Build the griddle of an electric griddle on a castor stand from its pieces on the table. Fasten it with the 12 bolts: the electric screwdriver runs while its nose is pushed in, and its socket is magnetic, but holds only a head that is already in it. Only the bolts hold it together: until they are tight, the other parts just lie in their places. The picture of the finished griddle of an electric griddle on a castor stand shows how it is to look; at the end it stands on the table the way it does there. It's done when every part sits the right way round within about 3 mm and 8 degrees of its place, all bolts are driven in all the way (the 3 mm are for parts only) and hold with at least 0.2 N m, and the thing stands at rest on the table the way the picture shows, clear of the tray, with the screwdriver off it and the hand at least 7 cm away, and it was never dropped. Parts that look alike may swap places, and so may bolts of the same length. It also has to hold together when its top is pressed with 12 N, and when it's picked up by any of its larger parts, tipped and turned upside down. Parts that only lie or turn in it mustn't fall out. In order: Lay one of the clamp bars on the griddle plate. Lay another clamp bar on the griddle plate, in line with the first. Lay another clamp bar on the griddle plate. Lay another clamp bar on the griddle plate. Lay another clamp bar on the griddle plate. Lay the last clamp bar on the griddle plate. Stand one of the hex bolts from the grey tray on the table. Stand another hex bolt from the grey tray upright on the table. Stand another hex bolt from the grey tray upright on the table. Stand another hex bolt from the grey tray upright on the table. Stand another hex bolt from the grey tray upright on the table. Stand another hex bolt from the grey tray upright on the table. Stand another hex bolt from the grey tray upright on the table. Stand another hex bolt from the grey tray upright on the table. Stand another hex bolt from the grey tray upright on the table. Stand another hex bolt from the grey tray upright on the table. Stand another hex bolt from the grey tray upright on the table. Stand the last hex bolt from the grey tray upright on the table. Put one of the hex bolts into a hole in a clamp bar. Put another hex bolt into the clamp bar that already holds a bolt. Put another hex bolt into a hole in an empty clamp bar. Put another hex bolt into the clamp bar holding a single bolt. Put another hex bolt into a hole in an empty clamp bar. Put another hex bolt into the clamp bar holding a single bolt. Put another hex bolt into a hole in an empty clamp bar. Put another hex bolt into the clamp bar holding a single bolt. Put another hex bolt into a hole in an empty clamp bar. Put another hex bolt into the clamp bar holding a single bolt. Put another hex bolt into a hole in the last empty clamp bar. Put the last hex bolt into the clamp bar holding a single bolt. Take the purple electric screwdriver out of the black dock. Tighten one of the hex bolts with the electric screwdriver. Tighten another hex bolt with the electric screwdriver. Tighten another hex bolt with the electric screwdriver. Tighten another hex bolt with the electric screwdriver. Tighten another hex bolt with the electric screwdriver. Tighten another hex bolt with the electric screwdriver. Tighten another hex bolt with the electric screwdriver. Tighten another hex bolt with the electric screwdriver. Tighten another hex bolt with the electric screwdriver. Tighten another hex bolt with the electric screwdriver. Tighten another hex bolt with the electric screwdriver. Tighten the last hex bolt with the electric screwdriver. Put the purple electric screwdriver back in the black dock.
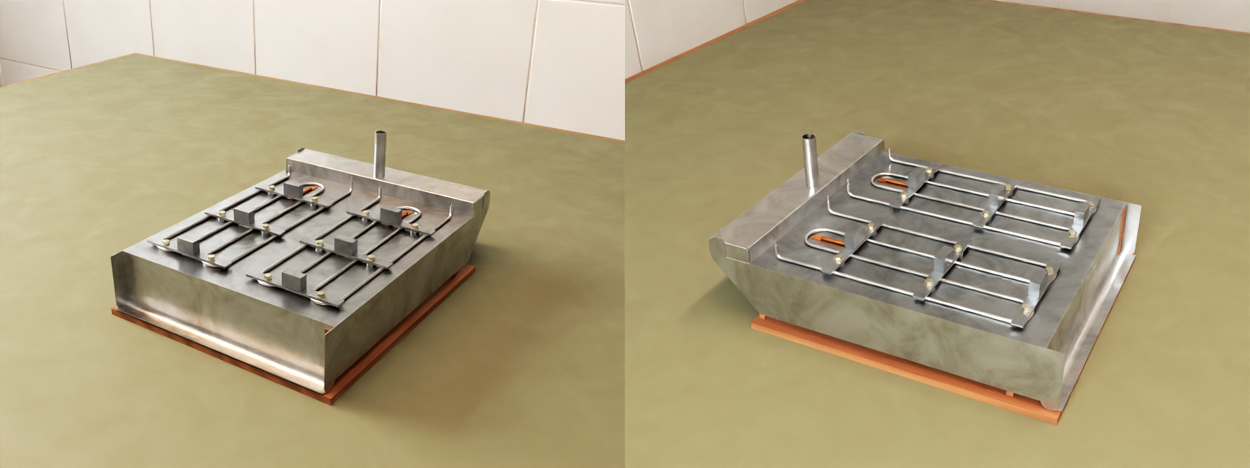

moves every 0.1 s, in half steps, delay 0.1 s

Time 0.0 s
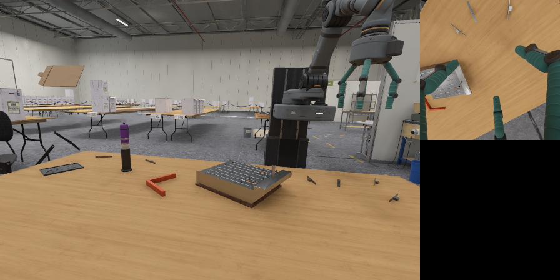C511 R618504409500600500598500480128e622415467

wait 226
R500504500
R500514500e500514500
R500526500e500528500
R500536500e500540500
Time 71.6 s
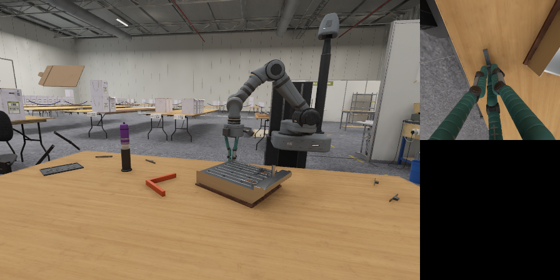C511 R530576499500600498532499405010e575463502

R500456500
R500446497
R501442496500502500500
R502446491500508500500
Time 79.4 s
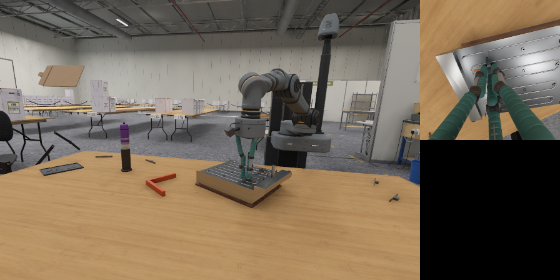C511 R534564418500600501402499520010e575485459

hold
R500500500500500500514
R500500500500500500512
hold
hold
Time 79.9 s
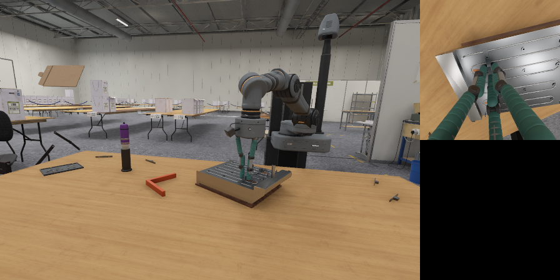C511 R534564418500600501402499520022e575485459

hold
R500496500
R500490500500500500540
R500482500
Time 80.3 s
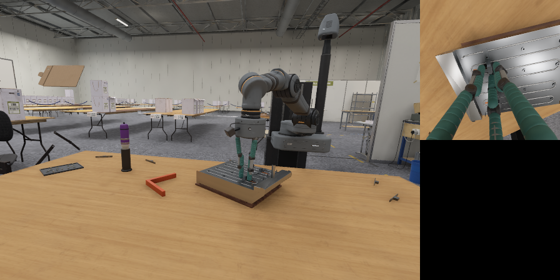C511 R534563418500600501402499520022e575485459

R500476500
R500472500
R498474499
R498478499
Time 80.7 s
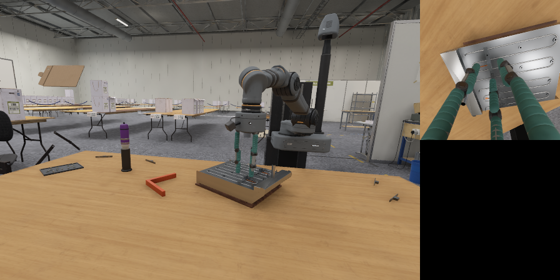C511 R534558418500600501402499520049e575483459

R500486500
hold
hold
hold
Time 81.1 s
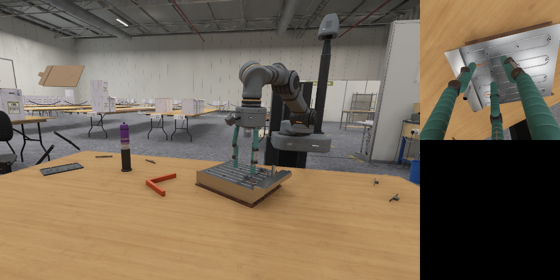C511 R533555418500600501402499520062e575482459

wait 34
R500498500
R500492500
R500482500
R501470498
